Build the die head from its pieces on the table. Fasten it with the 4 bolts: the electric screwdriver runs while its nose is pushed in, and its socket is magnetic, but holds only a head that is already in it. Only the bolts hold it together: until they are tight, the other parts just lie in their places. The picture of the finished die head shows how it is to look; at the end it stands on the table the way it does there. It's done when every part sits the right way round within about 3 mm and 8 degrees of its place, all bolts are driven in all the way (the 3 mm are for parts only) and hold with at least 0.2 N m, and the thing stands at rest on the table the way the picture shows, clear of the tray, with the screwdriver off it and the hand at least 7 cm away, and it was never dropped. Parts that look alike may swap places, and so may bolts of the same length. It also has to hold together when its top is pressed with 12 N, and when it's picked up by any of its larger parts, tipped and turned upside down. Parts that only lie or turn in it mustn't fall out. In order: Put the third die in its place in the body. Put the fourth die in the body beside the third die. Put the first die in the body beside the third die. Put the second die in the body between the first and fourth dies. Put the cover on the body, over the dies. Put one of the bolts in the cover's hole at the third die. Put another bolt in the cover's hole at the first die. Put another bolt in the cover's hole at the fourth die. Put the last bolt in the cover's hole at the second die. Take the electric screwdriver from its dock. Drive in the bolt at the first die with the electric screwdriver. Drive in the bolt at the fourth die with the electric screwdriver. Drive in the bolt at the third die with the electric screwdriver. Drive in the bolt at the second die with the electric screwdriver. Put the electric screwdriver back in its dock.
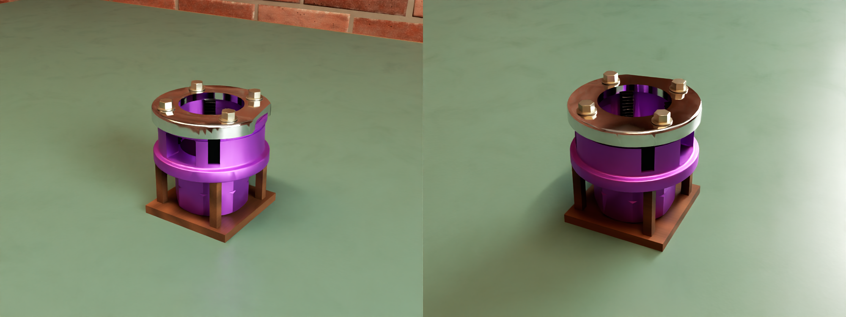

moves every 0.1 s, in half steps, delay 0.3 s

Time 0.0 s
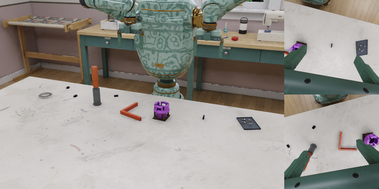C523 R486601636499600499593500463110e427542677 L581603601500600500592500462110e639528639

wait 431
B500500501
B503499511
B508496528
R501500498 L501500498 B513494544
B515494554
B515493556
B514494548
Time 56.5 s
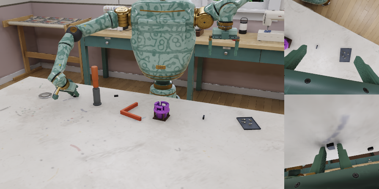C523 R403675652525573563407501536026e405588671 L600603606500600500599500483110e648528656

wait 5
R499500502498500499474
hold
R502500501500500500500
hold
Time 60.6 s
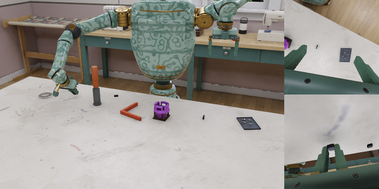C523 R404669651526575561406504535015e403585674 L600603606500600500599500483110e648528656

R552408493483488478500
R554410494481488477500
R557420493479486476500
R559434492478486476500
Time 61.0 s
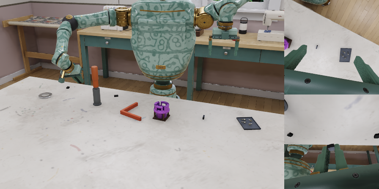C523 R416648649533578553406524523015e397574687 L600603606500600500599500483110e648528656

R562450491475486477500
R562466491475484477500
R562472491474484479500
R562474491473484480500
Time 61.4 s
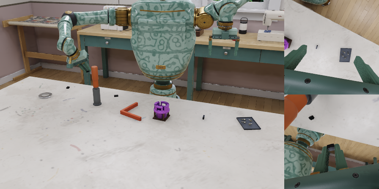C523 R427634648540581544409540509015e395571693 L600603606500600500599500483110e648528656

R562476491473486480500
R562476491472486480500
R560476490471484482500
R560478490470484483500
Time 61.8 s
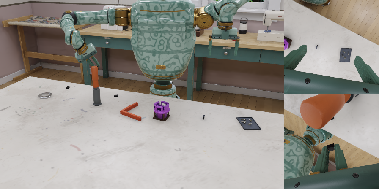C523 R442628646547582532417554486015e394571697 L600603606500600500599500483110e648528656

R562482491469484485500
R562488491469484485500
R560498490469484485500
R561512488469486487500
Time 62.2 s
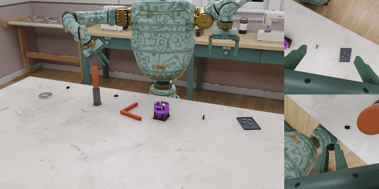C523 R455623644554582520426557464015e394571699 L600603606500600500599500483110e648528656

R561530488468486489500e501504487
R561542488467486491500
R561554488467486491500
R560564490467486491500
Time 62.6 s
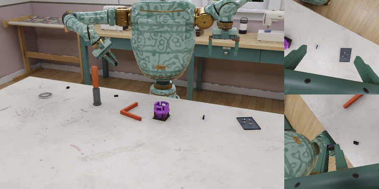C523 R467625642559580509436553445015e394572698 L600603606500600500599500483110e648528656

R560572490464486492500
R558576489466486495500
R559576492465486496500
R561576493465488496500
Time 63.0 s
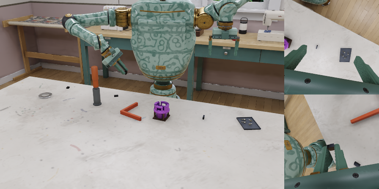C523 R480637640563577497446541427015e395575692 L600603606500600500599500483110e648528656

R562576491464488498500
R559576492466488499500
R557574493468490500500
R550566494470492499500
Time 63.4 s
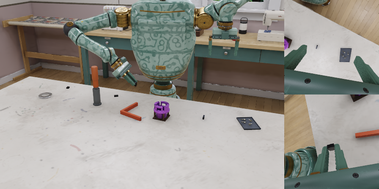C523 R493654638566573484455522413015e399584683 L600603606500600500599500483110e648528656

R530552495481494499500
R512536498491498501500
R502520501
hold
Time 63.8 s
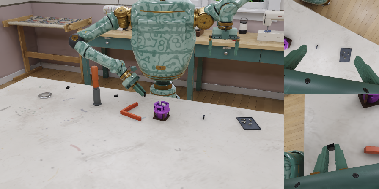C523 R505670636569568473463501407015e407603677 L600603606500600500599500483110e648528656

hold
hold
hold
hold
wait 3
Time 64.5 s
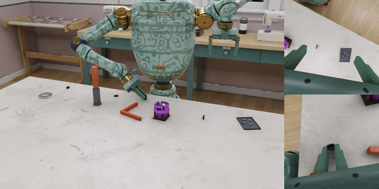C523 R505673636568568472463500407015e408605678 L600603606500600500599500483110e648528656

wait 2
R503502499499498497500
R503506499497496492500
R501506498496498490500
R500504500
R499504502499500497500
R499504502
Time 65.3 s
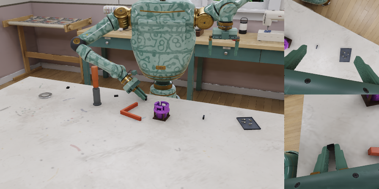C523 R506674635571565473464500407015e408605677 L600603606500600500599500483110e648528656

R500500500
hold
hold
hold
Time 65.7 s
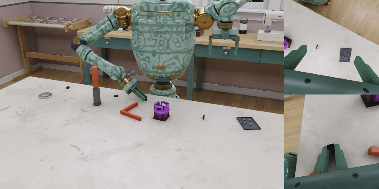C523 R506674635573562472464499407015e408605678 L600603606500600500599500483110e648528656

hold
hold
R499500502500500500515
R499500502500500500512
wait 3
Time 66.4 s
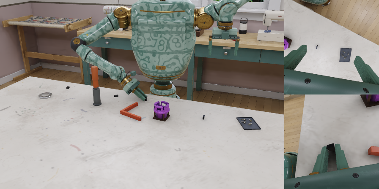C523 R506674635573563472464500407030e408605678 L600603606500600500599500483110e648528656

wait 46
R497494503
R484484507
R477480510499498502500
R477480508498496506500
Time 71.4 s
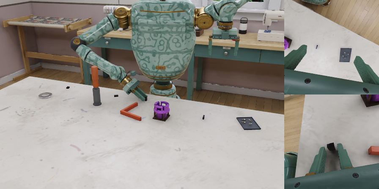C523 R505674636573563472464500407027e407605678 L600603606500600500599500483110e648528656

R487484505494492510503
R496492500491486518500
R502494496486480523500
R504494495486478524500
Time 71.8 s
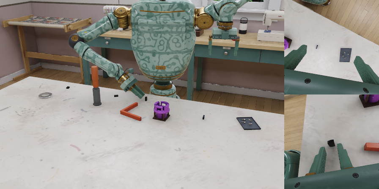C523 R501670637571565473466497406028e404599679 L600603606500600500599500483110e648528656

R503496497485476526504
R503496497487476527500
R502496494488476525500e517474453
R503496497489474526500
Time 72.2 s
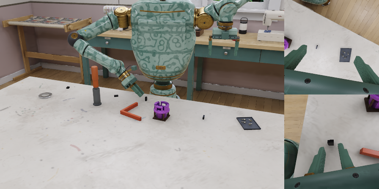C523 R501669637563573476482483403034e406596673 L600603606500600500599500483110e648528656

R503496497489472526504
R503496497490472524500
R504496495492472525500
R504494495492472525500
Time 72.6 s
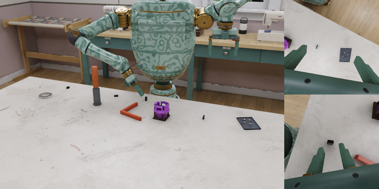C523 R501669636554582479502474404034e409592665 L600603606500600500599500483110e648528656

R503496497493472523500
R503498497495470522500
R503498497495470522505
R503498497495470522500
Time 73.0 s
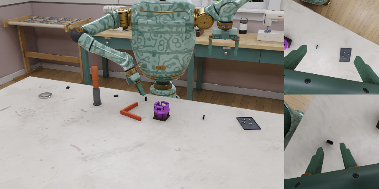C523 R502668635541590484531470410038e417584653 L600603606500600500599500483110e648528656

R505498498497470523497
R504498495498470521500
R504500495498468521500e556460463
R503500497500468522500
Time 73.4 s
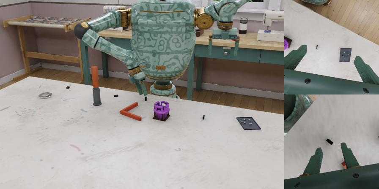C523 R503668634529595488556474421043e426576644 L600603606500600500599500483110e648528656

R504500495502468520500
R503502497503468519500
R503502497503468519500
R503502497503470519500
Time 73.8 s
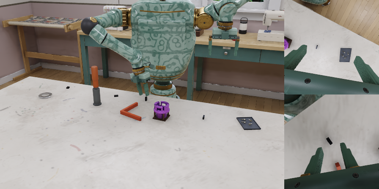C523 R503668633517598492574482435040e436570638 L600603606500600500599500483110e648528656

R503502497505474515500
R503502499503482510500
R501502498501490507500
hold
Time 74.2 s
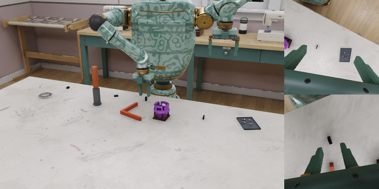C523 R504668632503600498590497457040e449565632 L600603606500600500599500483110e648528656

hold
hold
hold
hold
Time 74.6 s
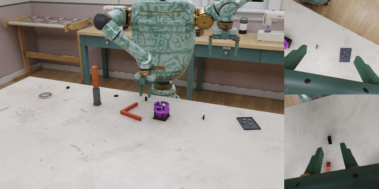C523 R504669631499600499593501463040e452564632 L600603606500600500599500483110e648528656

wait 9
R499500502500500500487
R499514502e494520500
R499530502500500500487e488542502
R499534502500502500500
R499528502
R499522502e496524500
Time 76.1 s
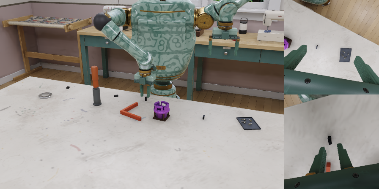C523 R504670631499600499593501463027e451566632 L600603606500600500599500483110e648528656

R499514502
hold
R500502500
hold
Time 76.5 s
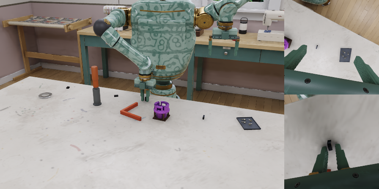C523 R504677632499600500593501462018e450574632 L600603606500600500599500483110e648528656

R500502500500500500482
hold
hold
hold
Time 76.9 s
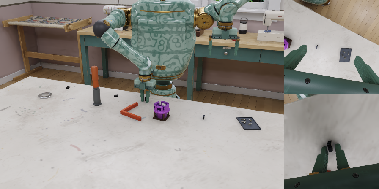C523 R504677631499600499593501462010e450574632 L600603606500600500599500483110e648528656

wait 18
R499488497498502499500
R501472492498506499500
R505464476494514498500
R508468460490524498500
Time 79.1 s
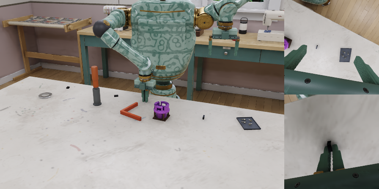C523 R504677631499600499593501462006e450573632 L600603606500600500599500483110e648528656

R509472447486530497500
R510472444485532494500
R510470444485530494500
R510468444485530494500
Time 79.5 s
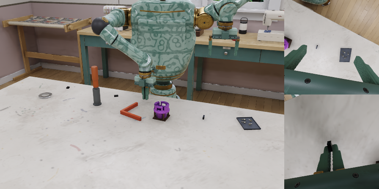C523 R505671626500600495588498453006e449570632 L600603606500600500599500483110e648528656

R510468444484532491500
R510468444485532489500
R510468444487530490500
R508470443487530490500
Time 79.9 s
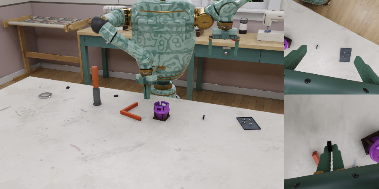C523 R507664614502599484574488434006e448568633 L600603606500600500599500483110e648528656

R510472444486530488500
R509472445486530486500
R507476445486530486500
R508482443486530486500
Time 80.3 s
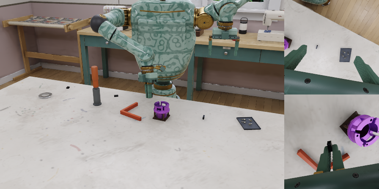C523 R510657600504596472553474419006e447568633 L600603606500600500599500483110e648528656

R509488445486528486500
R509496452488524487500
R505508467491516490500
R502518484495508496500
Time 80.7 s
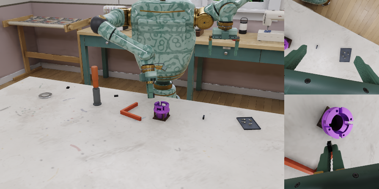C523 R512653589506593463532463413006e448569633 L600603606500600500599500483110e648528656

R502516496
R502508501500500500500
hold
R499498502
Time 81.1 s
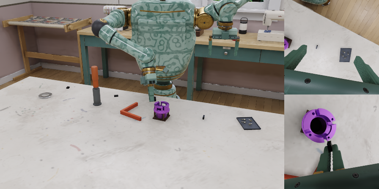C523 R513654581507590456518456412006e449573632 L600603606500600500599500483110e648528656

hold
hold
hold
hold
hold
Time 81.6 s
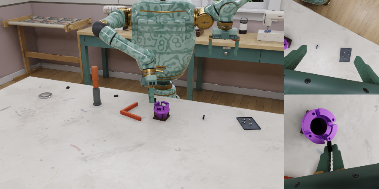C523 R513655581507590456518456412006e449574632 L600603606500600500599500483110e648528656

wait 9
R500500500
R501508503
R501514503
R500512500
R499508502
R501506503
R500504504
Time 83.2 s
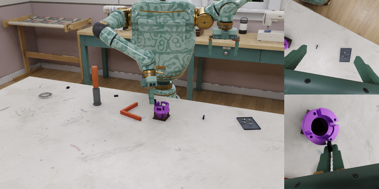C523 R513658581507590456518456412006e450576632 L600603606500600500599500483110e648528656

R500502504503502499500
R498500506506502500500
R498500504516500504500
R499500502524500505500
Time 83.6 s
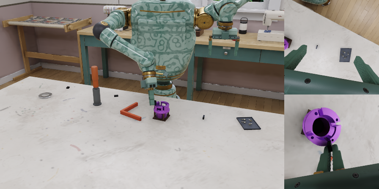C523 R513659582507590457517456412006e450577632 L600603606500600500599500483110e648528656

R499502502530500506500
R499502502532500507500
R499502502532500507500
R500502500530500506500
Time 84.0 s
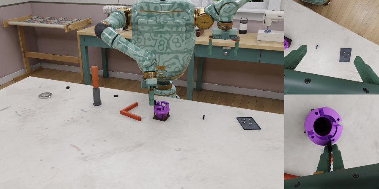C523 R513659582505595469518469407006e452576631 L600603606500600500599500483110e648528656

R500502500526500506500
R502500501518500503500
R502500501508500501500
hold
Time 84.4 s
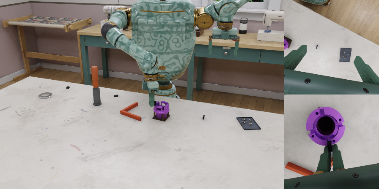C523 R513660582499600496519496402006e463577629 L600603606500600500599500483110e648528656

hold
R498498499
hold
hold
hold
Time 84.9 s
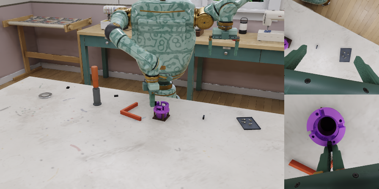C523 R513660582499600499519500402006e465578629 L600603606500600500599500483110e648528656

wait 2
R500500500502500501500
R499500502504502500500
R499502502506504500500
R499506502
R502508501
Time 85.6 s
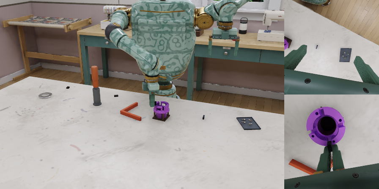C523 R513660582499600501519501402006e466578629 L600603606500600500599500483110e648528656

R500510500497500501500
R500510500496500500500
R500510500496500498500
R499510502496500498500
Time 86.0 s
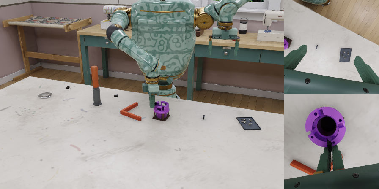C523 R513661582498600503518503402006e467579629 L600603606500600500599500483110e648528656

R500508500
R502506501498500499514
R502502501498500499512
hold
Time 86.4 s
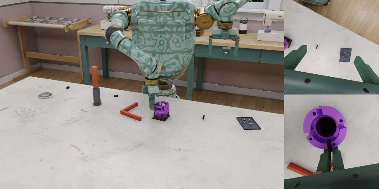C523 R513664582499600500517500402006e466580630 L600603606500600500599500483110e648528656

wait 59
L499498502500500500460
R496498500 L499498502500500500460
R492492499 L500500500500500500460
R494486500 L500500500500500500470
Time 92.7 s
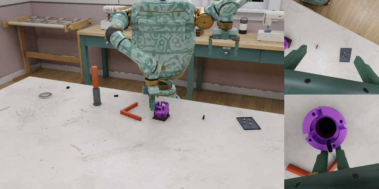C523 R513664582499600499517499402018e466581630 L600603606500600500599500483110e648528656

R497478501
R497470501
R493464501
R488466508
